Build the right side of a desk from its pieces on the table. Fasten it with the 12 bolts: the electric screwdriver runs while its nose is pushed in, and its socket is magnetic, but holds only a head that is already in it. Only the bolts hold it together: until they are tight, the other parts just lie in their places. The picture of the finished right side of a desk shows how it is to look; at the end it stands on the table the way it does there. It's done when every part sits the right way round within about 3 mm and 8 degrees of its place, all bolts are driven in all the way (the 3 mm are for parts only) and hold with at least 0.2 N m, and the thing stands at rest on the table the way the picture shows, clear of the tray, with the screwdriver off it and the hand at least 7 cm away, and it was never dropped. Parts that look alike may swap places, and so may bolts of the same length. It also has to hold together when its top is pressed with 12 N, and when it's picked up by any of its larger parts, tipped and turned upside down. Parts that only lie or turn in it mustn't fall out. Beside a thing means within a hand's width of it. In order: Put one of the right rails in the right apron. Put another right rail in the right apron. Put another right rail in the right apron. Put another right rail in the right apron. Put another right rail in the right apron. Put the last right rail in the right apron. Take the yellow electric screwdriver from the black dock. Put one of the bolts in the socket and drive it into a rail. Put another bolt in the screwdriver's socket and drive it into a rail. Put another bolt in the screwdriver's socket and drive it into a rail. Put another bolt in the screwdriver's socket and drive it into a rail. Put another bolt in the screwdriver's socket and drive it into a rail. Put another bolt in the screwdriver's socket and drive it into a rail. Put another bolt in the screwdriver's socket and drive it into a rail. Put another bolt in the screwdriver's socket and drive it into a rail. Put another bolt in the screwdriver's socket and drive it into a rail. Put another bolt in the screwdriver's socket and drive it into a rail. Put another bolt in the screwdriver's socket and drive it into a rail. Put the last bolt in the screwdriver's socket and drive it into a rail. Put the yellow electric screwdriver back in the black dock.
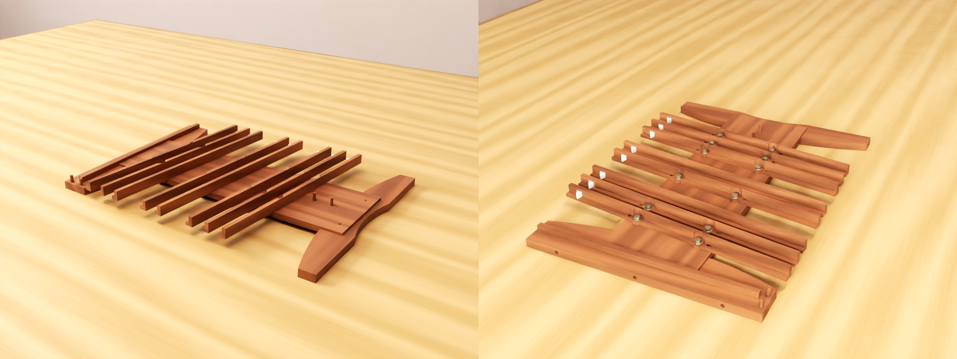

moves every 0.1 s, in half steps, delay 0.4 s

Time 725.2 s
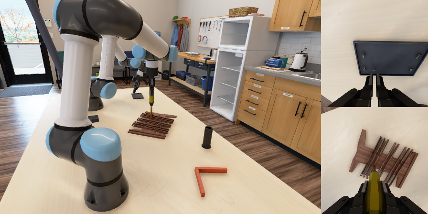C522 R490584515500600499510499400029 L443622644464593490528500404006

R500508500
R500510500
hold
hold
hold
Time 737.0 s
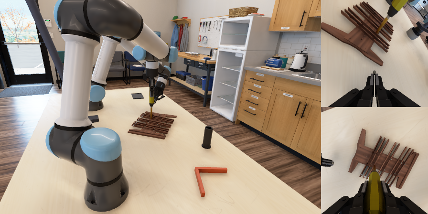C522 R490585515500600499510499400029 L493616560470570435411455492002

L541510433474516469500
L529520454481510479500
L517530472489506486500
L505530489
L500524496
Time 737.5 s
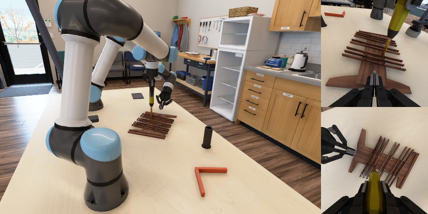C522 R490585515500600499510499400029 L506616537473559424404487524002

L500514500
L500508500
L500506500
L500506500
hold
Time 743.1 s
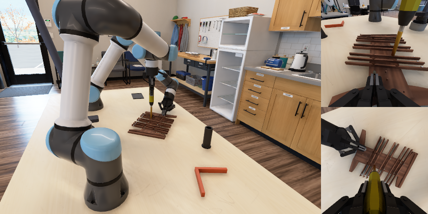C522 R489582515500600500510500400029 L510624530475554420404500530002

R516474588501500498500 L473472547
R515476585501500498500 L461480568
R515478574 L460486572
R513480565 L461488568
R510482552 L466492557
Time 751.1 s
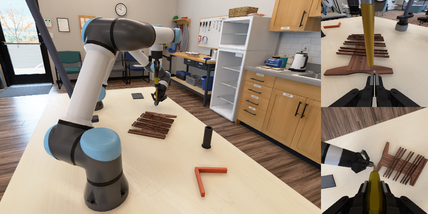C522 R496563551502600499510499400029 L496615554475554420404500530002

R495514502502548501500
R497512501500538500500
R500504500500526500500
R500504500500516500500
hold
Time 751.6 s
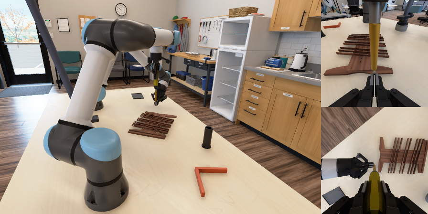C522 R495567552502600499473499404029 L496615554475554420404500530002

hold
hold
hold
hold
hold
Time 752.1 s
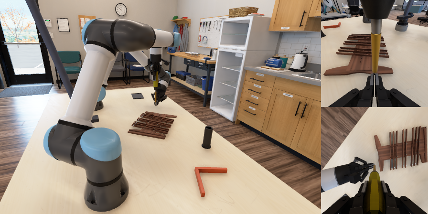C522 R494569551501600499456500410029 L496615554475554420404500530002

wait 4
R501500498
hold
R500500500
R500500500
hold
R500500500
R500502500
hold
R502502501
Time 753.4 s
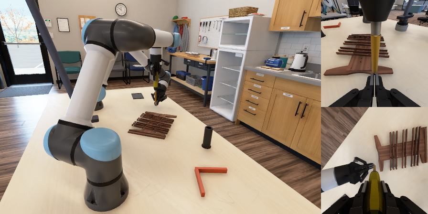C522 R494569551501600499456500410029 L496615554475554420404500530002

hold
R500500500
R500500500 L500498500
hold
R500500500
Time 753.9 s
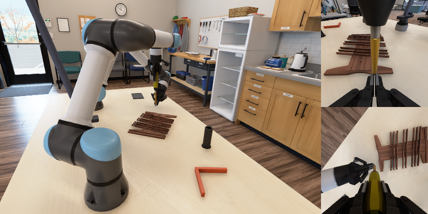C522 R495570551501600499456500410029 L496615554475554420404500530002

L500500500
hold
hold
R501500498
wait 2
R500502500
hold
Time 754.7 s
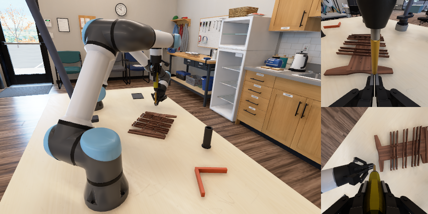C522 R495570551501600499456500410029 L496615554475555420404500530002

R500500500
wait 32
L500500500500500500514
L500500500500500500508
hold
hold
R501496498 L501498503
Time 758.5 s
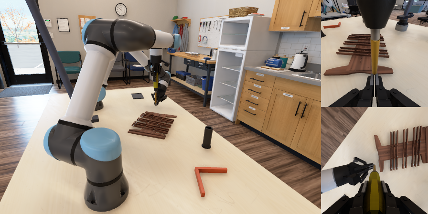C522 R495570551501600499456500410029 L496615554475555420404500530002

R503492488 L505488518
R505488474 L508478532501498503500
R511492450 L502476545508494508500
R516500428 L490478552517488516500
R520504415 L471488566534476532500
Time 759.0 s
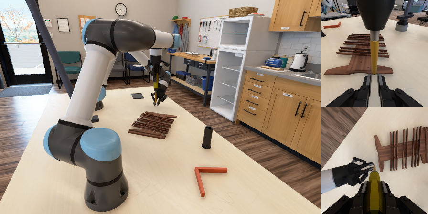C522 R495571551501600499456500410029 L496615555475555420404500530014

R520504410500502500500 L455498577547466542495
R521504407499502502500 L449502582553456543500
R521502409499500502500 L447504586558450543500
R519500417 L444506587558446541500
R516500428 L444508587558444537500
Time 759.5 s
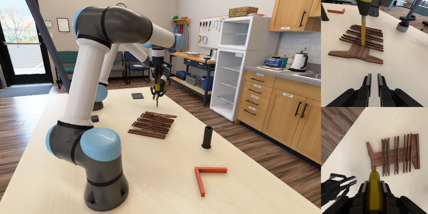C522 R499571533501600500456500410029 L493610570476564427403479513014

R512510448 L446506588557442529500
R506520467 L448504589559438526500
R503524484 L445502590558434521500
R502516496 L444502589556434516500
R502508501 L449504582551438509500
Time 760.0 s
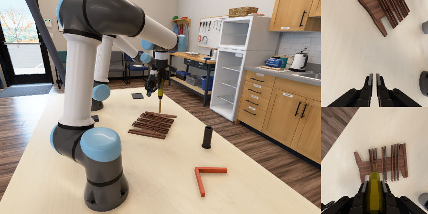C522 R504572511500600500456500410029 L478611594477586455426455450008

L454506574546442505500
L462514557539454502500
L471524537529468499500
L481536518515484500500
L489540506506496501500
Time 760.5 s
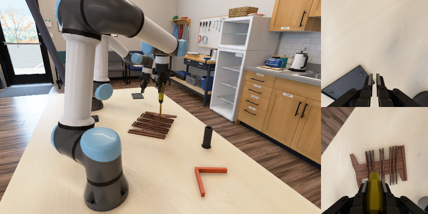C522 R504577508500600499456499410029 L464612617482597487478483404008

L492536503
L496524500
hold
L500502500
hold
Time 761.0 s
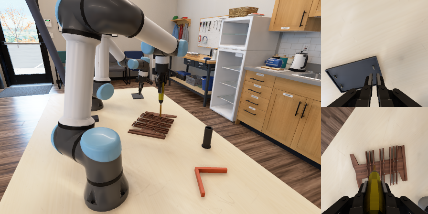C522 R504577508500600499456500410029 L458620624483599500499499400008

hold
hold
hold
hold
hold
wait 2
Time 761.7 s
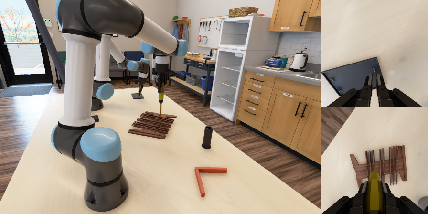C522 R504577508500600499456500410029 L458622624483599500498500400008

hold
hold
hold
hold
hold
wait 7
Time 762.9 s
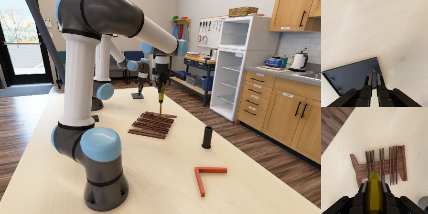C522 R504577508500600499456500410029 L458622624483599500498500400008

R500502500
R500508500
R499512502
R499512502
R500510500
R500508500
R500506500
R500506500
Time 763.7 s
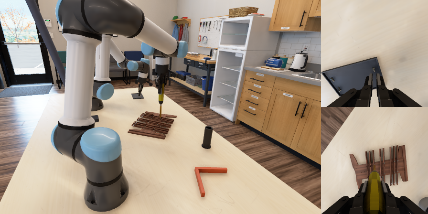C522 R504578508500600499456500410029 L458622624483599500498500400008

R500506500
R499508502
R499510502
R500508500
R500506500
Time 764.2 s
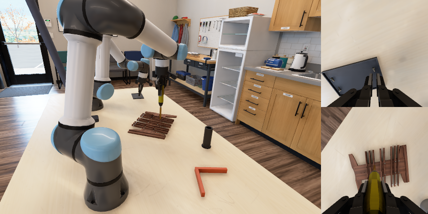C522 R504581509500600499456500410029 L458622624483599500498500400008

R500508500
R500508500
hold
R500508500
hold
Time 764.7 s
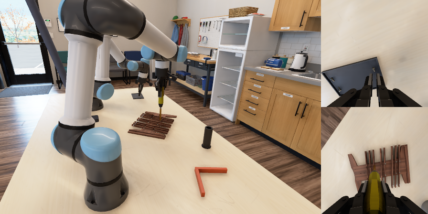C522 R504583509500600499456499410029 L458622624483599500498500400008

R500508500
R500508500
hold
R500508500
hold
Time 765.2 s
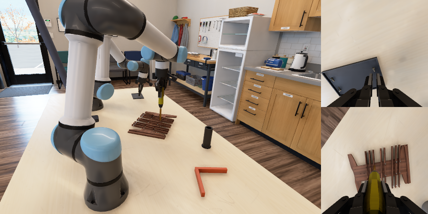C522 R504584509500600499456499410029 L458622624483599500498500400008

R500508500
hold
hold
hold
R498508499
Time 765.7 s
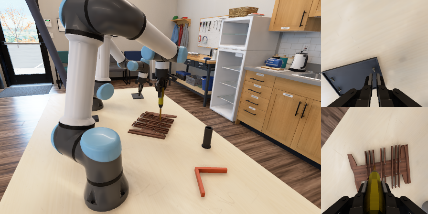C522 R504584509500600499456499410029 L458622624483599500498500400008

hold
R500508500
R500510500
hold
hold
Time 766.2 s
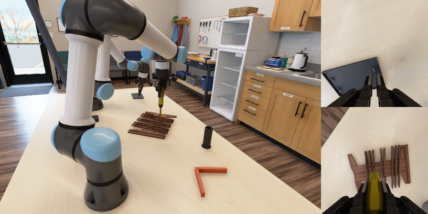C522 R504584509500600499456499410029 L458622624483599500498500400008

hold
hold
hold
R500508500
R500510500
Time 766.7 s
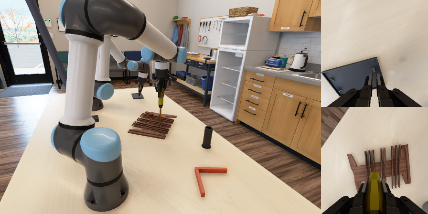C522 R504584509500600499456499410029 L458622624483599500498500400008

hold
hold
hold
hold
hold
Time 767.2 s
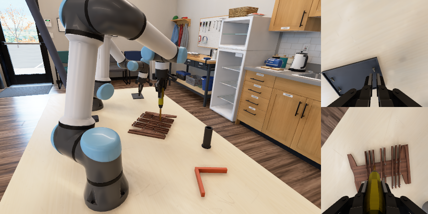C522 R504585509500600499456499410029 L458622624483599500498500400008

hold
hold
R500510500
hold
hold
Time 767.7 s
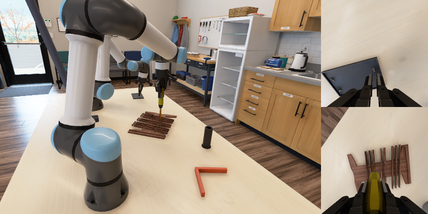C522 R504585509500600499456499410029 L458622624483599500498500400008

hold
hold
hold
hold
hold
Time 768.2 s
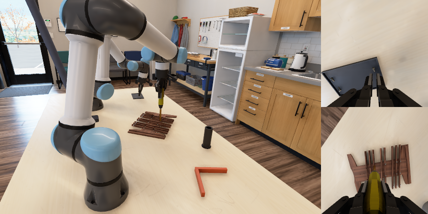C522 R504585509500600499456499410029 L458622624483599500498500400008

hold
hold
R500510500 L500506500500498500500
L497514501500496500500
L496516500
